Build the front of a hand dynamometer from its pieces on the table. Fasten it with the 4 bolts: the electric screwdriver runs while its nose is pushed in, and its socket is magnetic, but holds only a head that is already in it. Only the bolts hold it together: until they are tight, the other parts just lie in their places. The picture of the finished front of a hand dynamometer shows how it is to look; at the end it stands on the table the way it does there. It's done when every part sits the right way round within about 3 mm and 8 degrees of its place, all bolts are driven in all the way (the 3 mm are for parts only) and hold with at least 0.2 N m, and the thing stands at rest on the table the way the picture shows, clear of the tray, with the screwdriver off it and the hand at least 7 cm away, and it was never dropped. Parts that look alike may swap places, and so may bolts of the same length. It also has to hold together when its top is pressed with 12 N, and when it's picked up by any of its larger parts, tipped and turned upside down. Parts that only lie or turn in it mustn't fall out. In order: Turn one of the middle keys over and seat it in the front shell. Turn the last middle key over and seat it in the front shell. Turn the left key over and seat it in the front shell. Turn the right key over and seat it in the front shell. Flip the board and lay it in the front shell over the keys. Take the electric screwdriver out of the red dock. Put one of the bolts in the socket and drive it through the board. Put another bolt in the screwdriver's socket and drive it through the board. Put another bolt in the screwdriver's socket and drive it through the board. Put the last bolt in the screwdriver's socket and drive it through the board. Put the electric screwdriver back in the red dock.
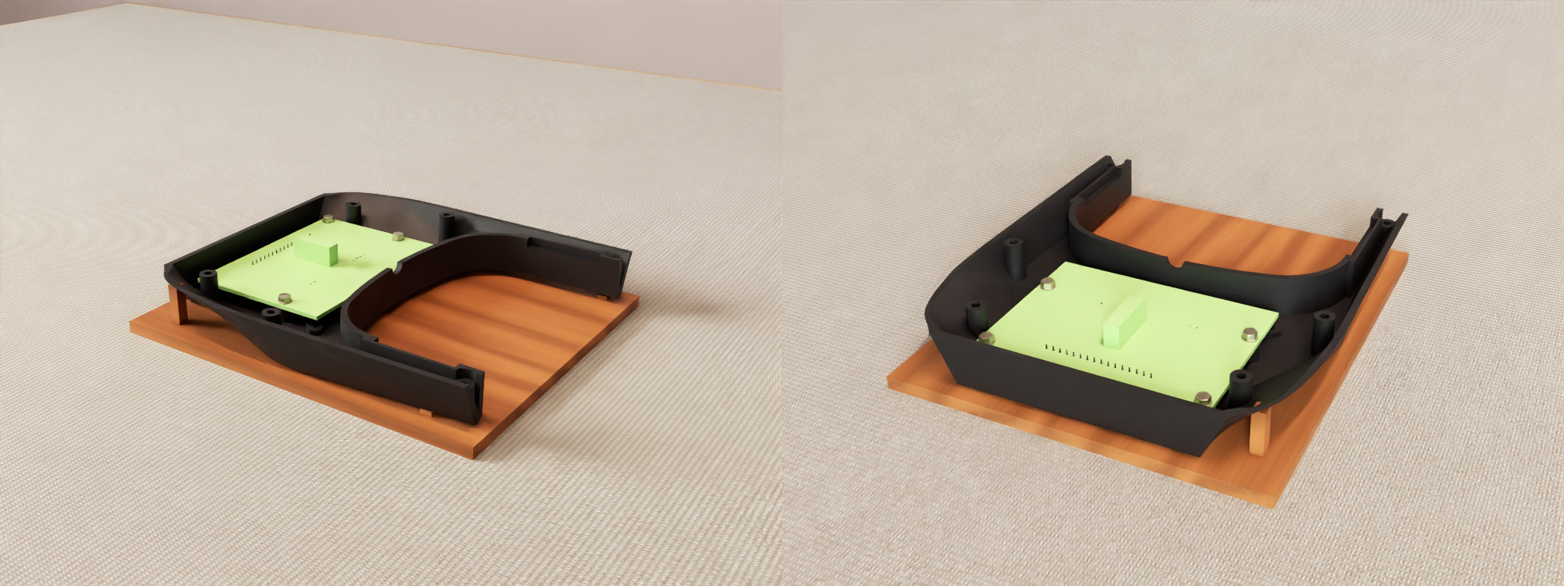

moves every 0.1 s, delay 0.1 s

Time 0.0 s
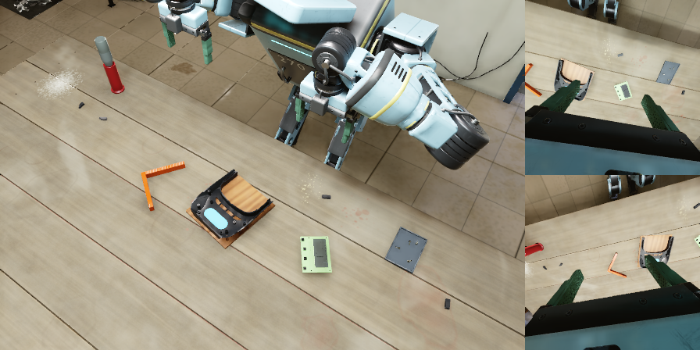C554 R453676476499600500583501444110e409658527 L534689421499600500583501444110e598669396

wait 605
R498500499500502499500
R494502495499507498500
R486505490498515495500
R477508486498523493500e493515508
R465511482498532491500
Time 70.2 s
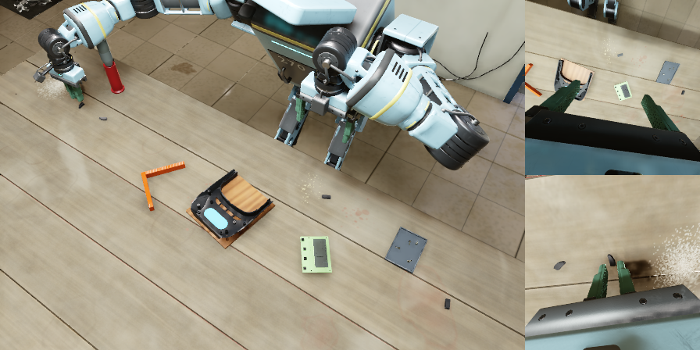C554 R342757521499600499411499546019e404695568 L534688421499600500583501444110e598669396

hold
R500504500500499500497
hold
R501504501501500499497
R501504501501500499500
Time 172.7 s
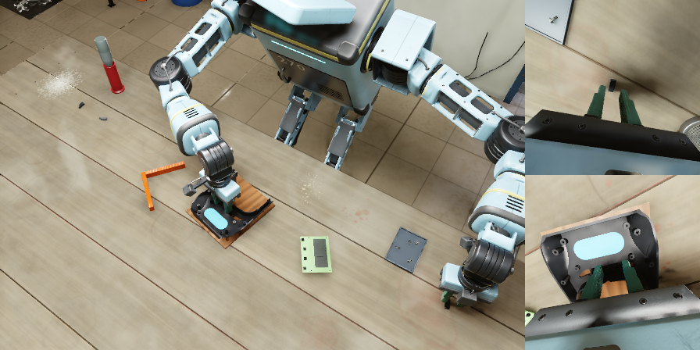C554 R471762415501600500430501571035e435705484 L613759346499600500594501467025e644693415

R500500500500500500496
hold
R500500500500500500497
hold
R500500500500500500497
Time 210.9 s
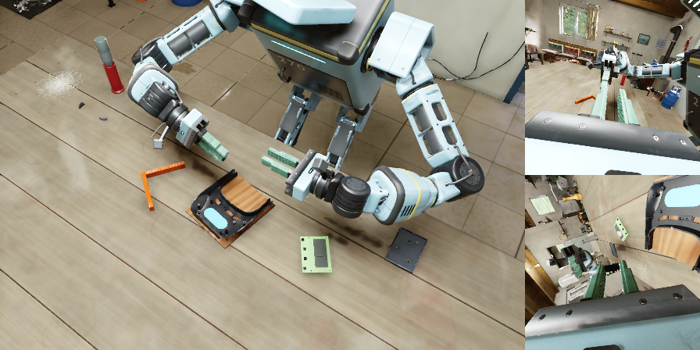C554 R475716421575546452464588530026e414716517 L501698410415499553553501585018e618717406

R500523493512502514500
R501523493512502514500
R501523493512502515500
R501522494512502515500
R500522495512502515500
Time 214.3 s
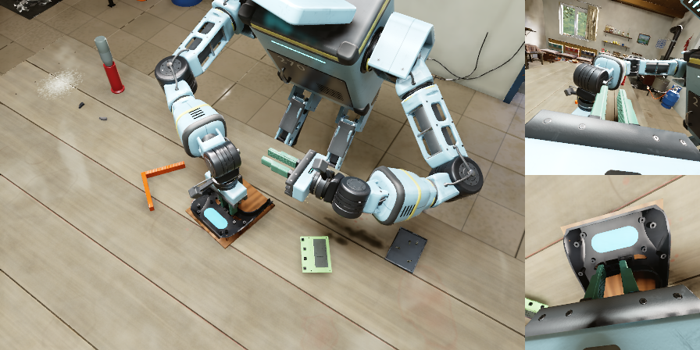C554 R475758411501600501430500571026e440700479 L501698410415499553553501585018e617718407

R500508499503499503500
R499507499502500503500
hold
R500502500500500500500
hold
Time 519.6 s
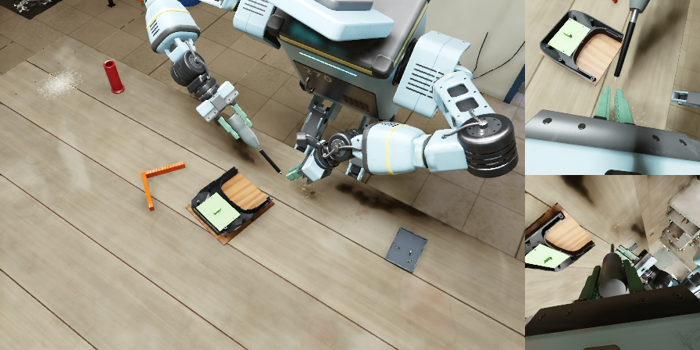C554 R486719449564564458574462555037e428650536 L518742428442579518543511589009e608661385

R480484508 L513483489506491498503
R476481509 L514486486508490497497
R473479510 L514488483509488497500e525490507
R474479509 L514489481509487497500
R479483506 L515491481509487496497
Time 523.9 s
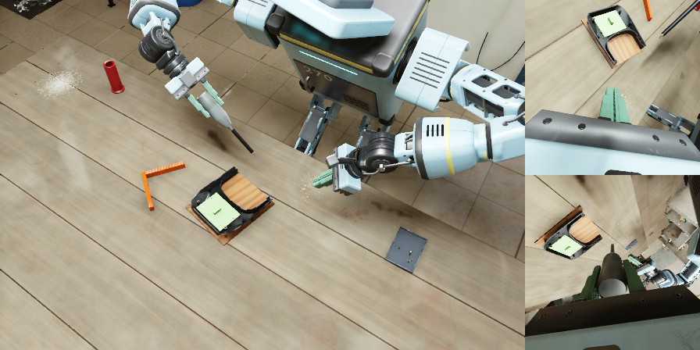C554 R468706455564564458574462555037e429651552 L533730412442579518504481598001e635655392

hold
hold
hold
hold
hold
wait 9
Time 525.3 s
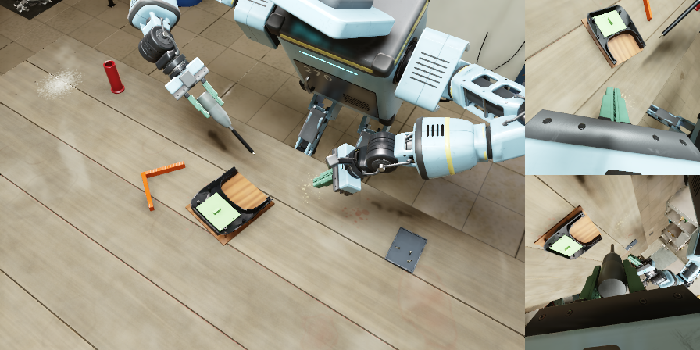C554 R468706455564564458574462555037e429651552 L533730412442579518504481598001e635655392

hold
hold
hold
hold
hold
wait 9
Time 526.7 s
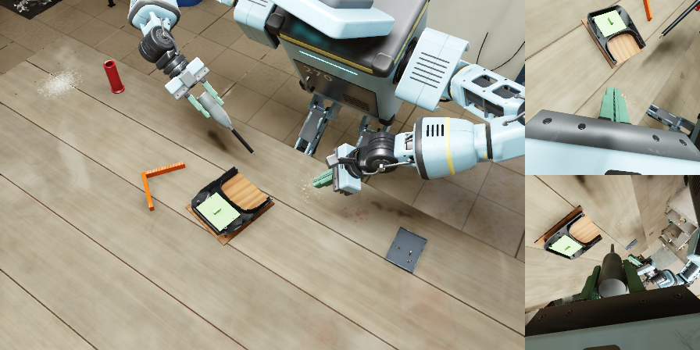C554 R468706455564564458574462555037e429651552 L533730412442579518504481598001e635655392

hold
hold
hold
hold
hold
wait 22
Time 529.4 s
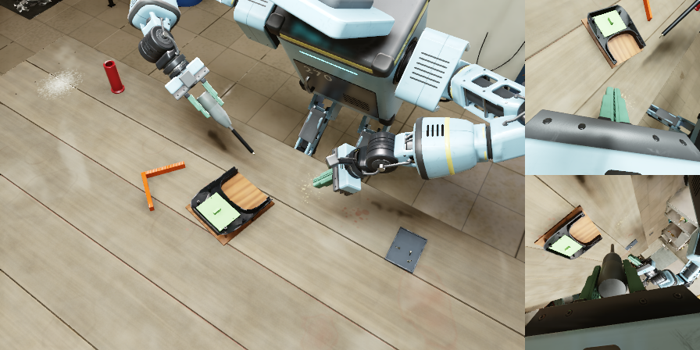C554 R468706455564564458574462555037e429651552 L533730412442579518504481598001e635655392

hold
hold
hold
hold
hold
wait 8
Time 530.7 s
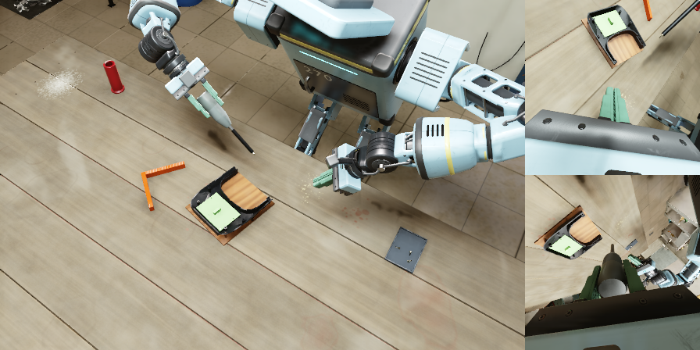C554 R468706455564564458574462555037e429651552 L533730412442579518504481598001e635655392

hold
hold
hold
hold
hold
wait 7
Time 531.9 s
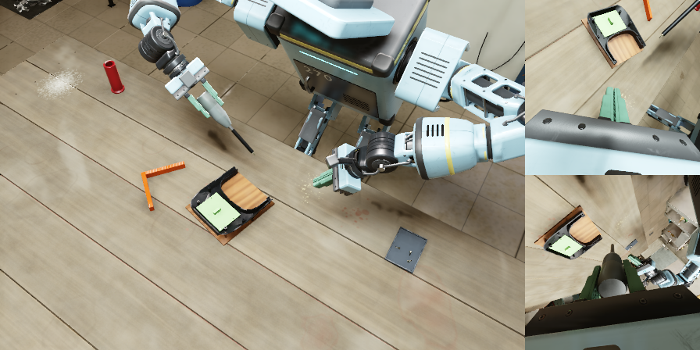C554 R468706455564564458574462555037e429651552 L533730412442579518504481598001e635655392

hold
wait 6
L501500500
L502499498500499499500
L503499495500497499500
L504499492499496500500
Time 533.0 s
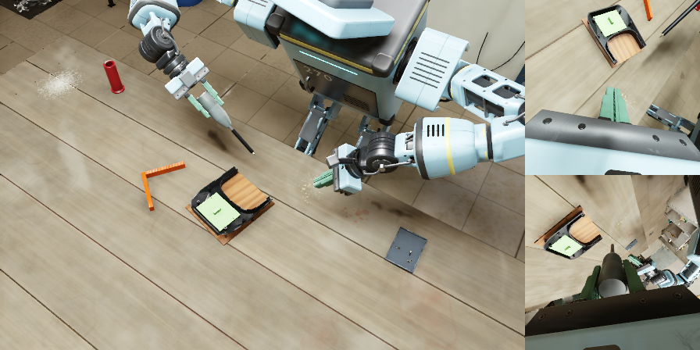C554 R468706455564564458574462555037e429651552 L533729411442580518504481598001e636655392

L505498489499496500500
L507497486500495499500e508496505
L509497484500493499500
L510497482499492499500e511495507
L513496480499491499500e513495508
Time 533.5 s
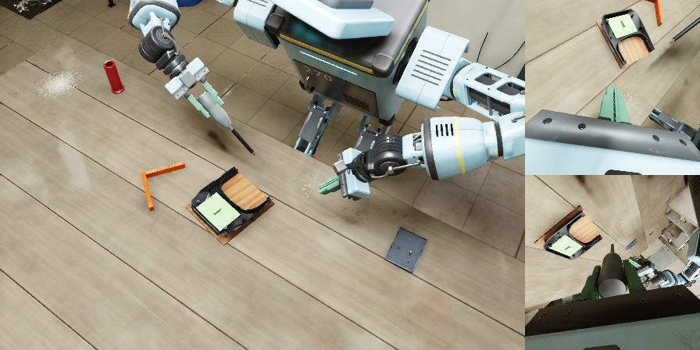C554 R468706455564564458574462555037e429652552 L537728405441580512494482598001e640654394

Re498503500 L514495478500489499500e515495509
L516495476500488500500e516497510
L517495475501488500500e518498511
R500499500 L519494475501487500500
L520494476501486501500e520500513
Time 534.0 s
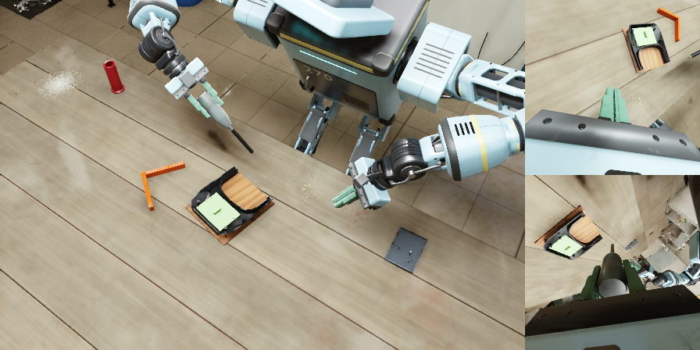C554 R468706455564564458574462555037e428652552 L545726392441581500474481595001e649652399

L521493476502485501500e519500514
L521493477503485502500e520503514
L522495478504485503500e520506514
L522496479504485503500
L521496481504485503500e519511512
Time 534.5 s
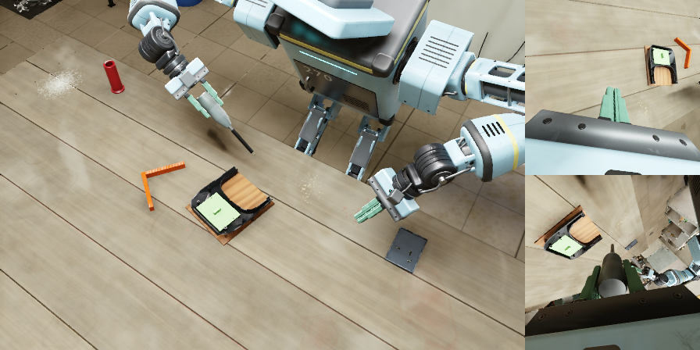C554 R468706455564564458574462555037e428653552 L556722380440579487450475583001e660654407

L520497483505485504500e518511512
L519499485506486505500
L516501487507486506500e516518510
L513502489508487506500
L510503491509488506500e511519507
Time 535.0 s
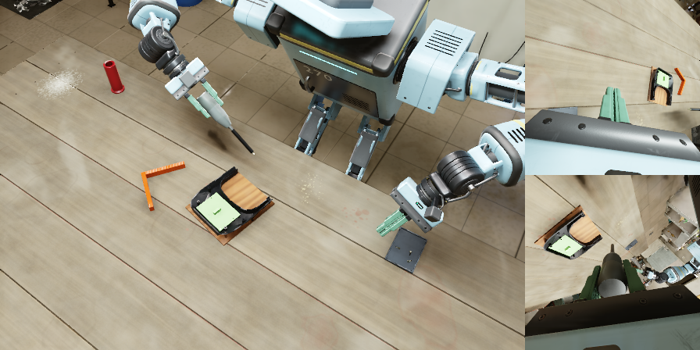C554 R468706455564564458574462555037e428652552 L567721371437575479433462564001e670663413

L507504493509489507500e510524505
L504505495509490507500e508524503
L500506496509491507500e505523500
Re500500499 L495508499510492506500e502525498
L491507501510493506500e499524496
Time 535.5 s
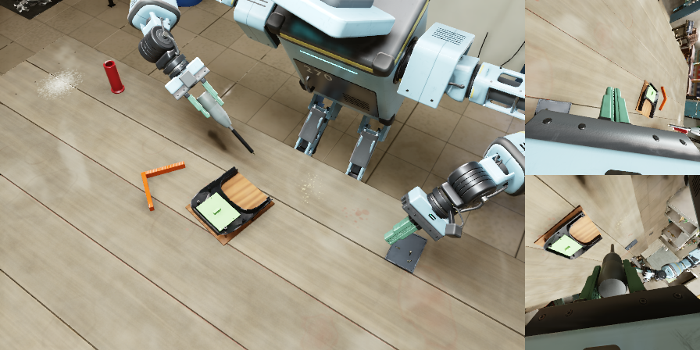C554 R468706455564564458574462555037e428652552 L570724367432570479428444541001e675675415

L489508503510495506500
L486503503509496506500
L484505504509497505500e492519491
Re499498499 L482505505509498504500e490516489
L480504506508499503500
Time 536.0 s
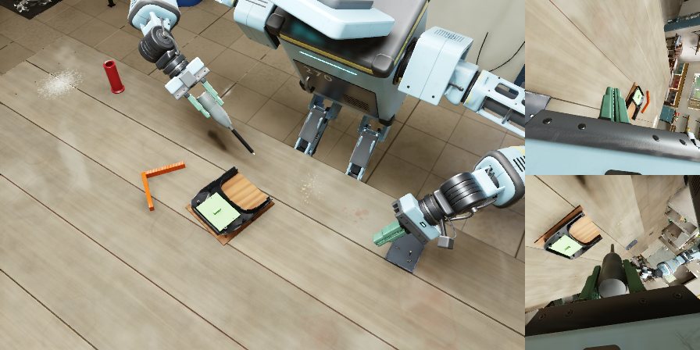C554 R468706455564564458574462555037e428652552 L563728369427566485432430523001e673687412

R500501501500500499500 L478504508508499502500e487514486
L478501508507500502500
L478500508507501502500e485506486
L479501509506501500500
L481500508505501499500e485502487
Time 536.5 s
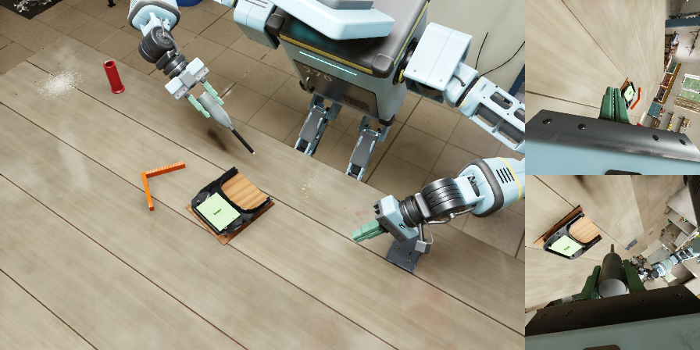C554 R468706455564564458574461555037e428653552 L552729372424565494435425512001e665693405

L482500509505501499500e485499488
L482499508504501499500e486497488
L484500507503501499500
L486500507502502498500e487497490
L488499507502502498500
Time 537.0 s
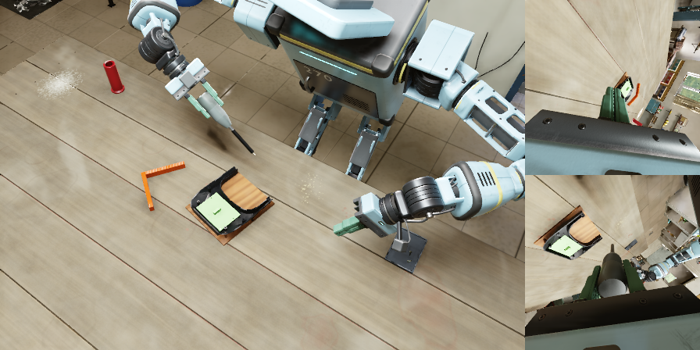C554 R468707455564564458574461555037e428653552 L542729377425566501434425507001e657694398

L489499505502501498500e488494492
L490500504501500498500
L492499504501500498500e491494494
L494500504501501498500
L494499502500501498500e493494495
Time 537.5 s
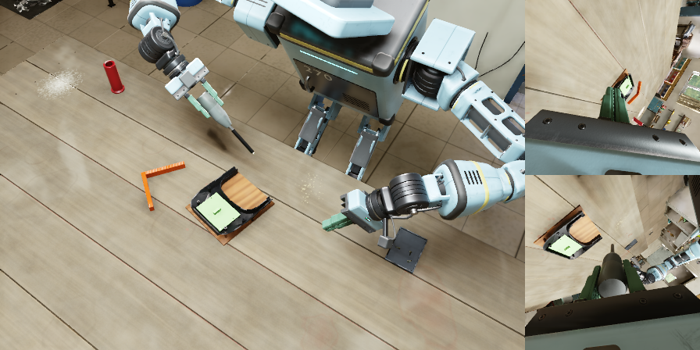C554 R468706455564564458574461555037e428653552 L536729380428569504431428506001e651691394

L495499502
L497499502500500499500
L499500502
L499500501
hold
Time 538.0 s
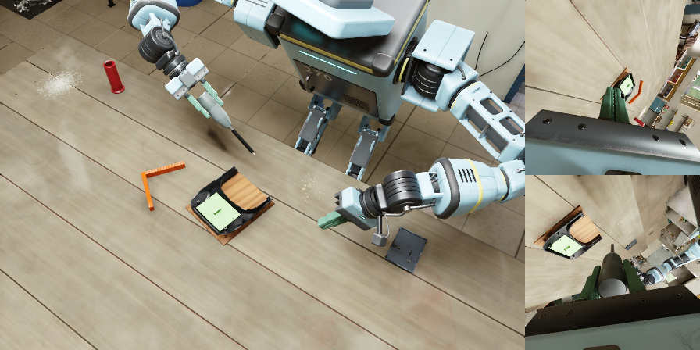C554 R468706455564564458574461555037e428653552 L534729381430571505429429506001e649689392

hold
hold
hold
hold
hold
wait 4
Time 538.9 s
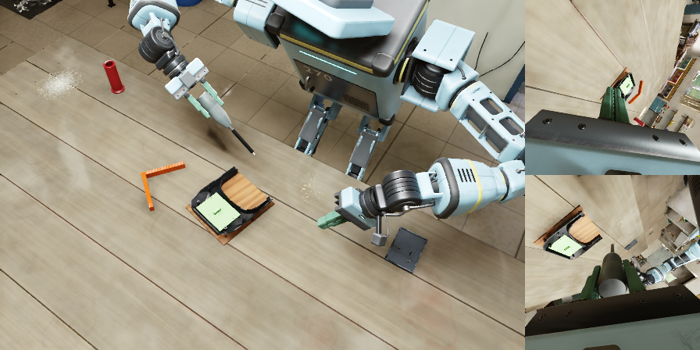C554 R468706455564564458574461555037e428653552 L534729381430571505429429506001e648690392

hold
hold
hold
hold
hold
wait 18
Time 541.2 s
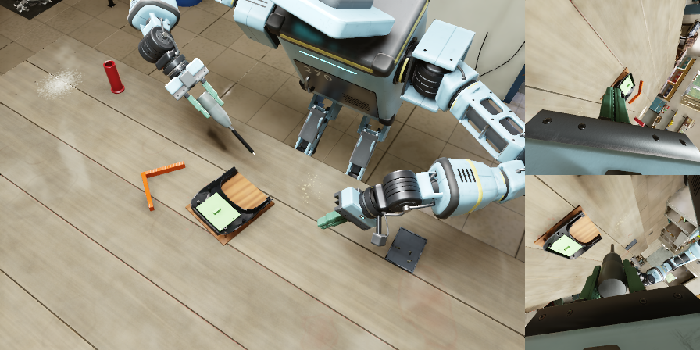C554 R468706455564564458574461555037e428653552 L534729381430571505429429506001e648690392

hold
hold
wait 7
R499499500
R497499501499499501500
R492498504496498503500e502499506
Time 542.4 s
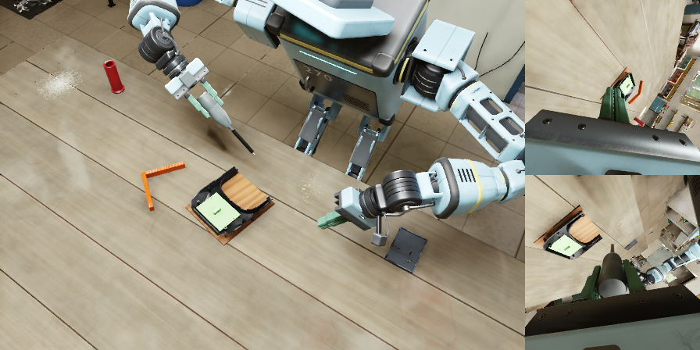C554 R468706455564564458574461555037e428653552 L534729381430571505429429506001e648690392

R486496506494497506500
R482495509492496508500e504502516
R478496512490495509500e505503520
R476496514488494511500e505506523
R476495514487492512500e505508523
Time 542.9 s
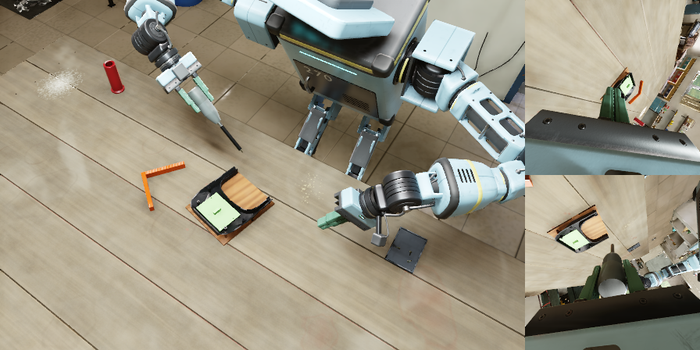C554 R460705459559566454574478563037e430653559 L534729381430571505429429506001e648690392

R477496515488491512500e505510521
R479498514488491512500e504511520 Le499497499
R483499513489491511500e503512518
R486499511490492509500e503512514
R489500509492493508500
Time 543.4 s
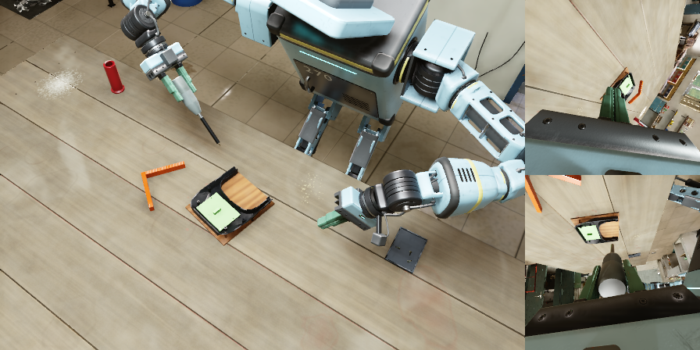C554 R448703466552567447564510576037e432659570 L534729381430571505430429507001e648689392

R492500506494495506500e501508508
R496500504496497504500
R498500501
R500500500499499500500
hold
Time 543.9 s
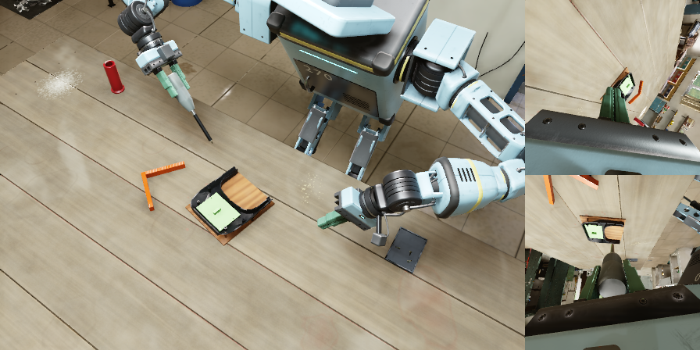C554 R444704469550567445556523579037e433663574 L534729381430571505429429506001e648688392

hold
hold
hold
hold
hold
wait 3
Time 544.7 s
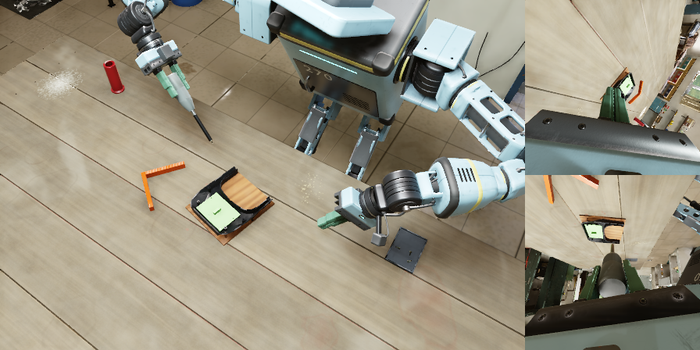C554 R444704469551567445556523580037e433663574 L534729381430571505429429506001e648688392

hold
hold
hold
hold
hold
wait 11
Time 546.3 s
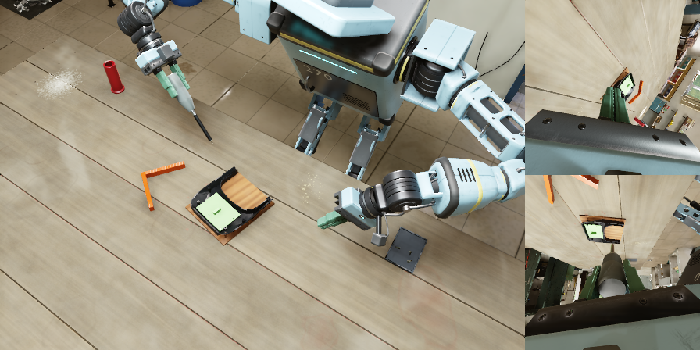C554 R444704469551567445556523580037e433663574 L534729381430571505429429506001e648688392

hold
hold
hold
hold
hold
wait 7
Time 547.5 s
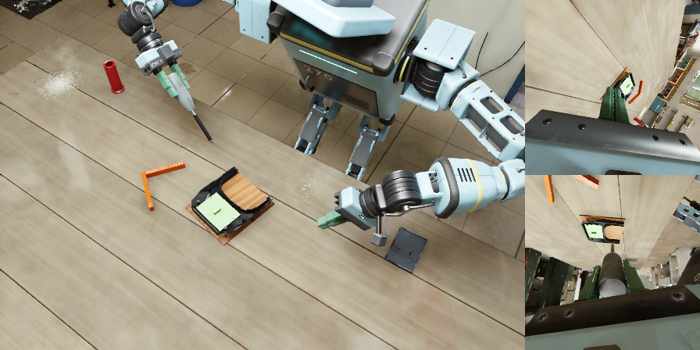C554 R444704469551567445556523580037e433663574 L534729381430571505429429506001e648688392

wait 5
R499499501
R497500503499498502500
R494501505496494506500e501503503
R491502507493490511500
R491503508490486514500e499522506
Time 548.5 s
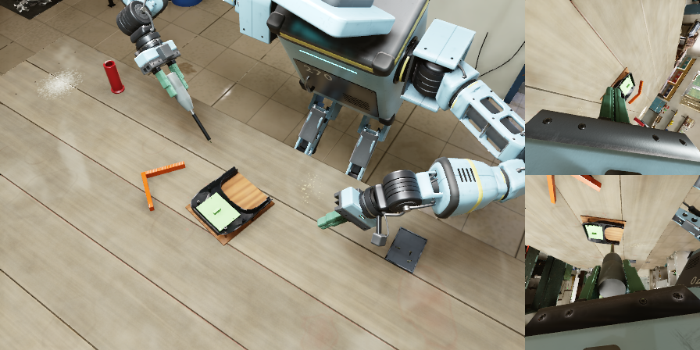C554 R443704470550567446551528581037e433664575 L534729381430571505429429506001e648689392

R492504506489485513500e496533505
R494504504491487510500e496533502
R496503501492490508500e497524500
R499504500492490507500
R499502499491489508500e499509499
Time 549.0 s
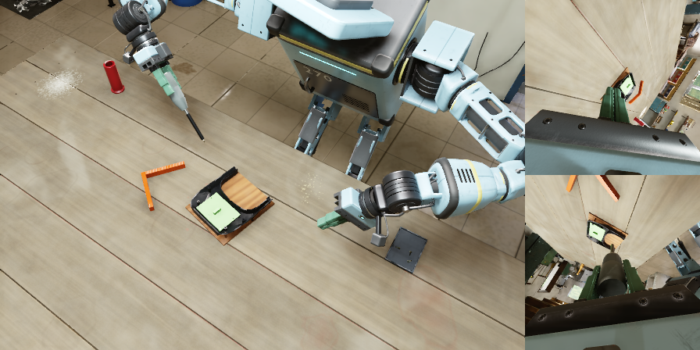C554 R439707473548569446523550584037e432678577 L534729381430571505429430506001e648689392

R500505499492489507500 Le499502499
R500502498492489506500
R500500498493491505500
R500502498495494503500
hold
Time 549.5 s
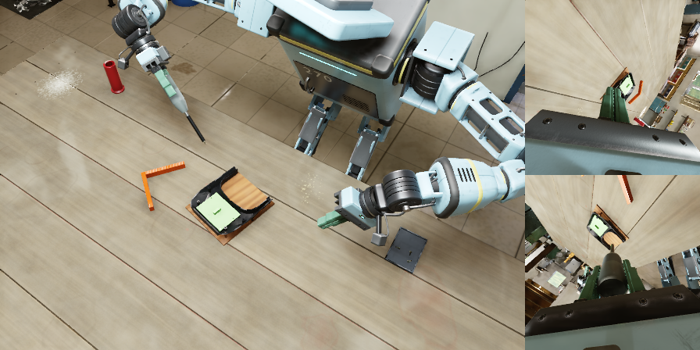C554 R439709472551567446499563577037e431682576 L534729381430571505429429506001e648689392

hold
hold
hold
hold
hold
R501499500500499500500
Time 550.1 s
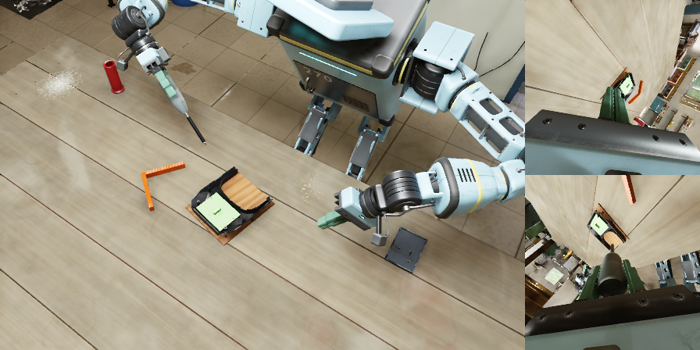C554 R438709472551566445497565576037e431683576 L534729381430571505429429506001e648689392

hold
R500500499500498501500
R499501500500497502500
R499501500500496502500
R500501500501495503500e496514490
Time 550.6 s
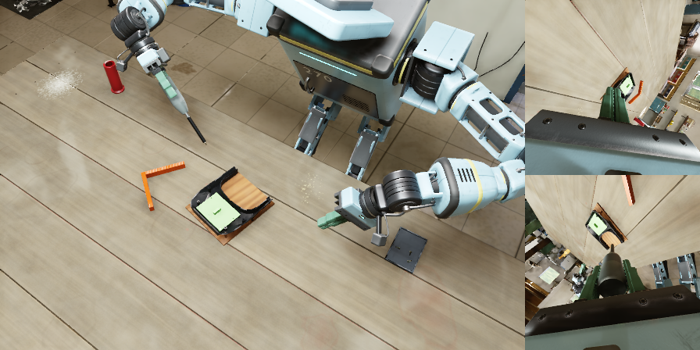C554 R438709472551568448493564576037e430687574 L534729381430571505429429506001e648689392

R501502499502494504500
R501503498502493504500e495513486
R501504498502492505500
R501503498501490506500e494510483
R501503497501488507500e493508481
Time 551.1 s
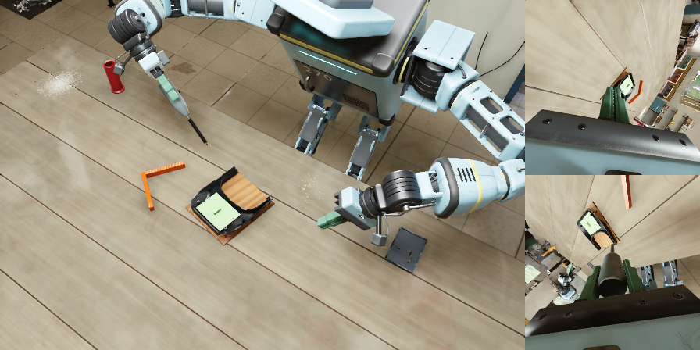C554 R439711471552574457477560576037e427695567 L534729381430571505429429506001e648688392

R501503496501487508500e493505478
R502503495501485509500e493503477
R503503494501483511500e493500476
R503503492500481512500e494497474
R503502491499478513500e494493475
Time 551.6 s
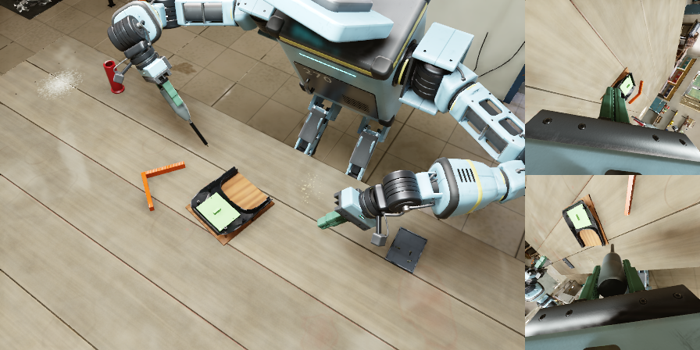C554 R440713468547584474446551567037e423698555 L534729381430571505429429506001e648689392

R503502490498476513500e495490475
R503500488496474514500e495489477
R503497487494473514500e496485479
R503497487493472514500e497484482
R502494486491472513500e499481486
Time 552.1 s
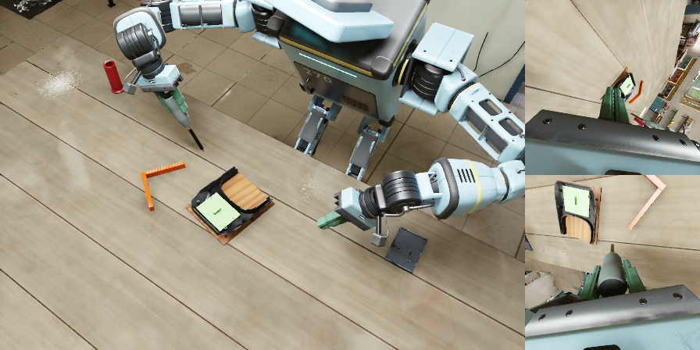C554 R441714462532594488410535528037e421692542 L534729381430571505429429506001e648689392

R502494486491473511500e499482490
R501493487491475510500e500483494
R500493489491478508500e500486496 Le499500500
R499490490491481506500e500485500 L500498499500500500500
R499493493493484504500e500490500
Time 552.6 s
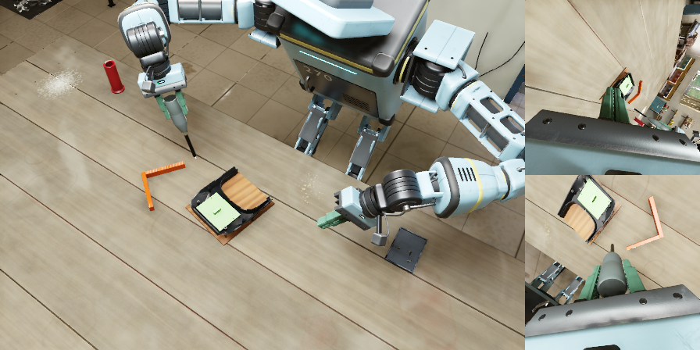C554 R442711455520597484404517479037e420683537 L534729381430571505429430506001e648688392

R499490493493486504500e501489501
R499492494494489503500 Le500498500
R499494496495492502500e501493502
R499496498497494501500 L500502501e500503500
R499493498497496501500e501492502
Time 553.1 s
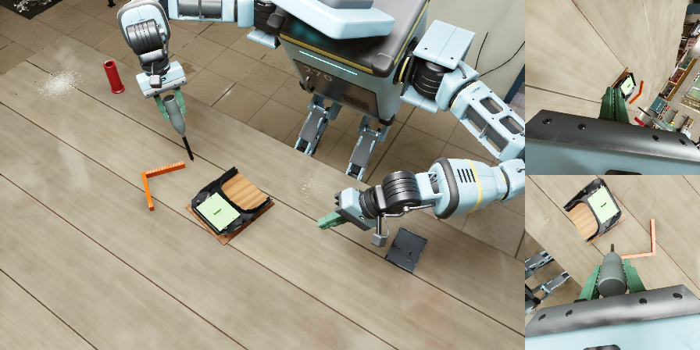C554 R441707452519596478410507457037e420679537 L534728381430571505429430506001e648688392

Le500504499
R500497499e500496501
hold
hold
hold
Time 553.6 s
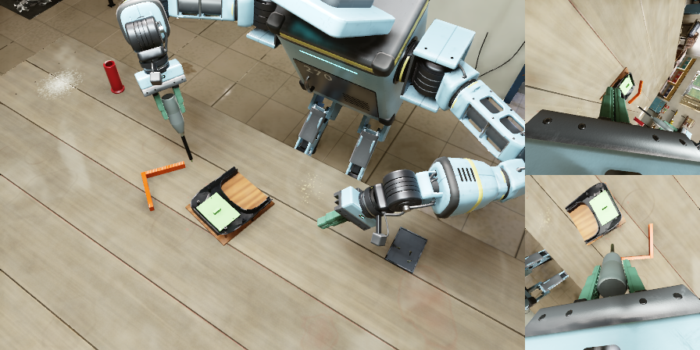C554 R441706451519595477411506455037e421677537 L534728381430571505429430506001e648688392

hold
hold
hold
hold
hold
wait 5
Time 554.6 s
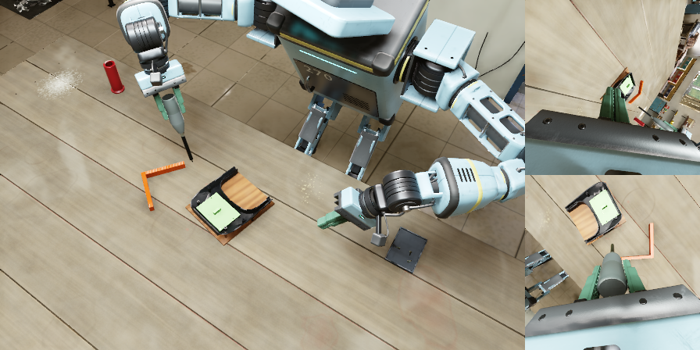C554 R441707451519595477411507455037e421677537 L534729381430571505429430506001e648688392

hold
hold
hold
hold
hold
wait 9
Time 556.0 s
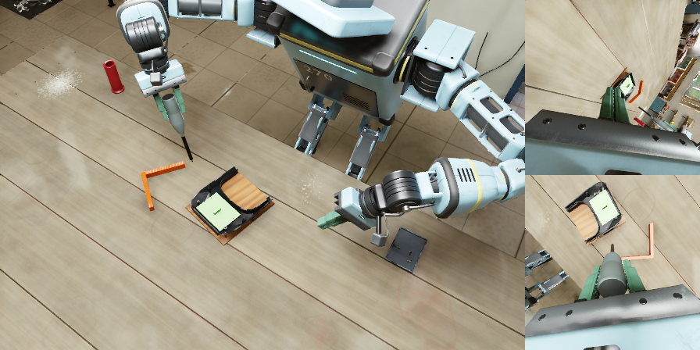C554 R441707451519595477411507455037e421677537 L534729381430571505429430506001e648688392

hold
hold
hold
hold
hold
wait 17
